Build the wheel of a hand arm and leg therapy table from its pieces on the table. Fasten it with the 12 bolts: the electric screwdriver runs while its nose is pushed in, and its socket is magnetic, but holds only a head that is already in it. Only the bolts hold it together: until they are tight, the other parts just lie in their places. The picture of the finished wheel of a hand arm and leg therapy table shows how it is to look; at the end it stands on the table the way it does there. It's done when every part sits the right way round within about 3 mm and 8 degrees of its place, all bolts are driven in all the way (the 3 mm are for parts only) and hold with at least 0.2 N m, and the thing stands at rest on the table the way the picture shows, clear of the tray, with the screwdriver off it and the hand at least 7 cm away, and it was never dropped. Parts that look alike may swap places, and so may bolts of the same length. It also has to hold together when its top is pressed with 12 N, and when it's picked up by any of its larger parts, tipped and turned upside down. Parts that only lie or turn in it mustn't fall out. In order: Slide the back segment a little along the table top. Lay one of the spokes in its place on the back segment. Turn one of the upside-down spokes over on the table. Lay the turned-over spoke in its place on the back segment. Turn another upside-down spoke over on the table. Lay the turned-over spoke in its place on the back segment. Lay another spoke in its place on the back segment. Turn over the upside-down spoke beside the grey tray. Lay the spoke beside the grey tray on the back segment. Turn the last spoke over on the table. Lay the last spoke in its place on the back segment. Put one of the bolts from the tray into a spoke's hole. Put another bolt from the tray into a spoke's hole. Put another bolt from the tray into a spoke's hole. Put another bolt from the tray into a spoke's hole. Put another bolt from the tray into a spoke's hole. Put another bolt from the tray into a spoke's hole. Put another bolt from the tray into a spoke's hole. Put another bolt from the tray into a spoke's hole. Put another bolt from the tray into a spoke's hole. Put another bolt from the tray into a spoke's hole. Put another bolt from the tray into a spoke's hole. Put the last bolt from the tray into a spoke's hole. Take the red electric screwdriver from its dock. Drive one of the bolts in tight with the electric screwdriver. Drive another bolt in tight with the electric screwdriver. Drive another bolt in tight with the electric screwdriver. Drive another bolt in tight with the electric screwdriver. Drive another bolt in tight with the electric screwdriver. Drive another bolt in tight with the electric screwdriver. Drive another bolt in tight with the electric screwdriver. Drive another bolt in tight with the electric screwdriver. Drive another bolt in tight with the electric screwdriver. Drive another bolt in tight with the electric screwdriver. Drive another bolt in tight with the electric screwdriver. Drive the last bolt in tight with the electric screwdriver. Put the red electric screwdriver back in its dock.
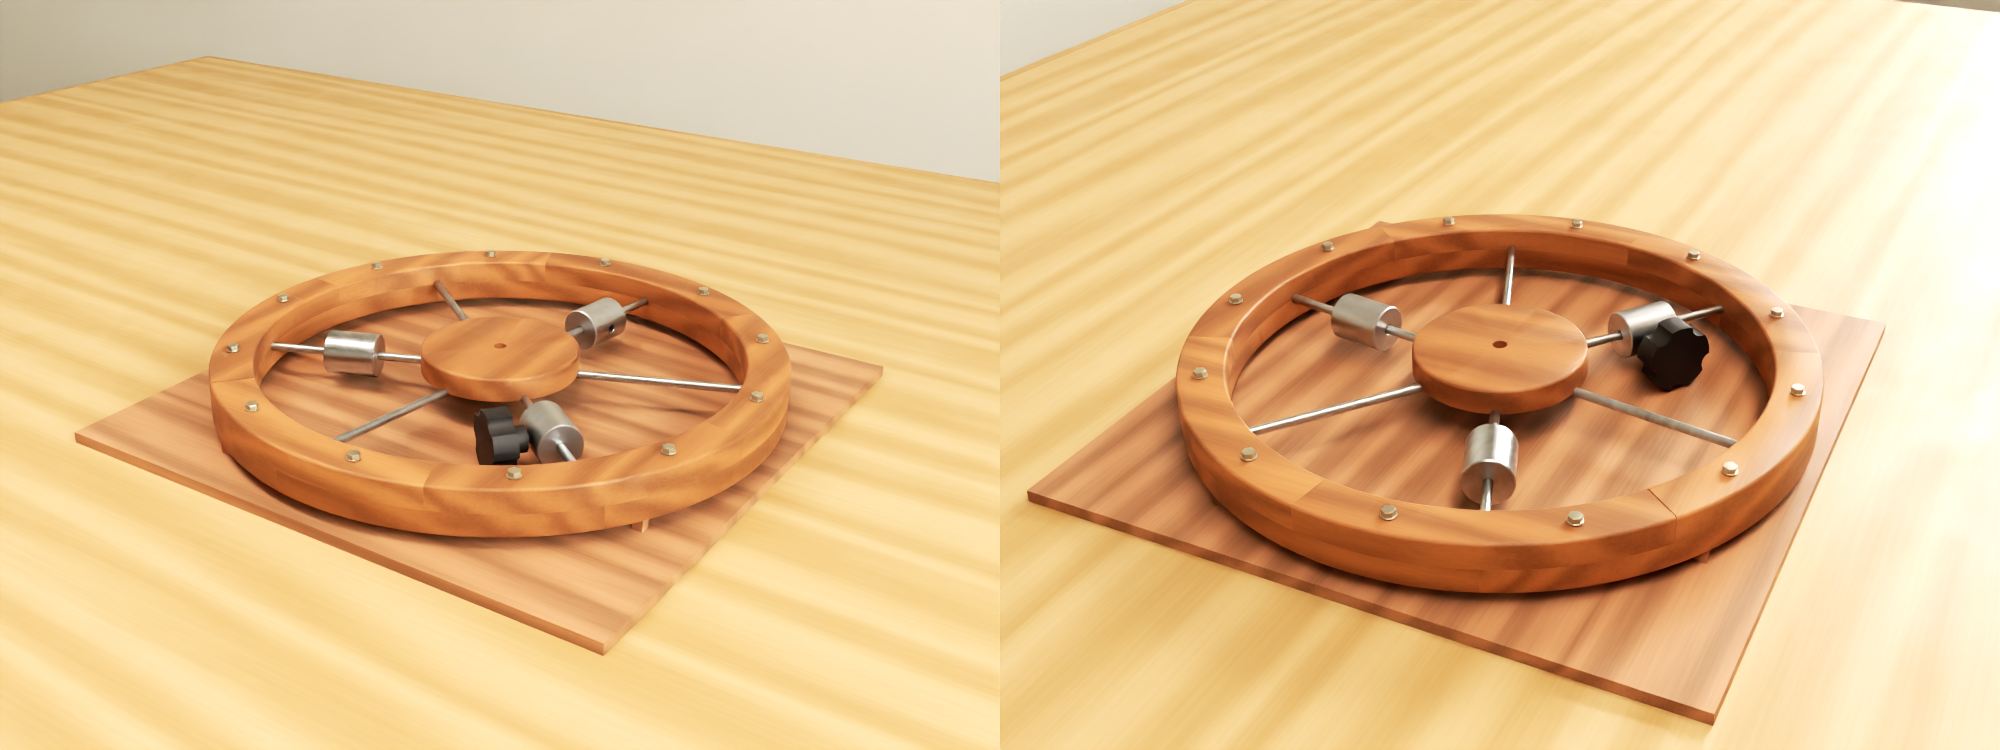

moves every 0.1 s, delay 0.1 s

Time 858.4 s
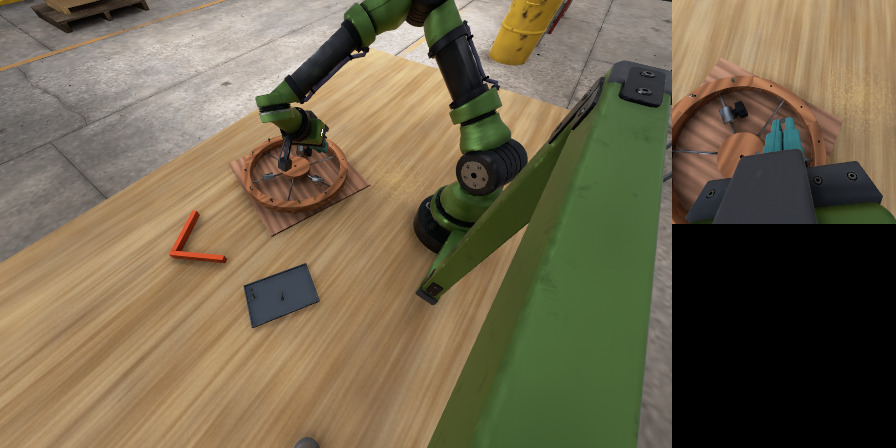C557 R495610383535580548590485459006e540529378

R505501521505516507500
R505502522505516507500
R504503522505517507500
R504505522505517507500
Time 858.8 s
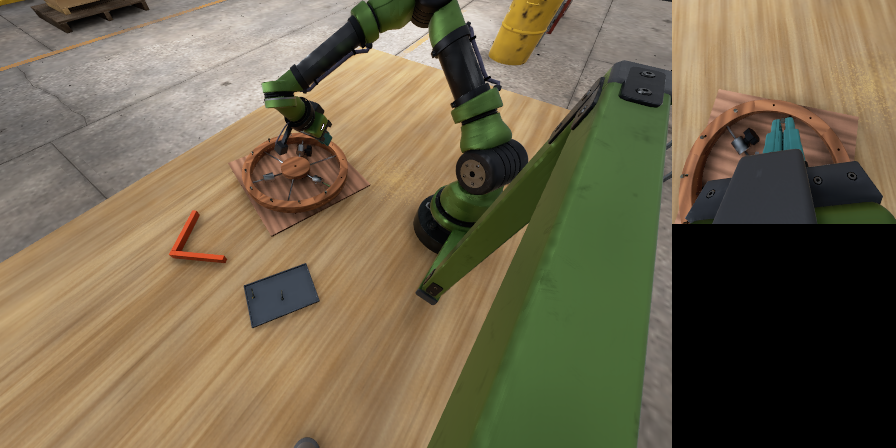C557 R497611393538581544578498437006e543531382

R505510522504515507500
R504514519504512506500
R502516513e500513511
R500515507
